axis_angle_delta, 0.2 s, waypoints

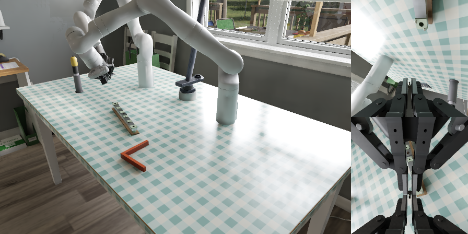R 393 -181 940, -2 60 -80, 83 -44 -35, 7. L 415 -143 943, -55 -46 -69, 82 -45 -35, 5. Camera 981 1032 1339, -59 -68 -44, -76 65 -1

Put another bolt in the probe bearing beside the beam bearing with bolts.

right position: -0.3 -0.4 0.0; rotation: 0.00 0.00 -1.00 0.5; gripper: 1.7
left position: 0.2 0.2 0.3; gripper: 0.0
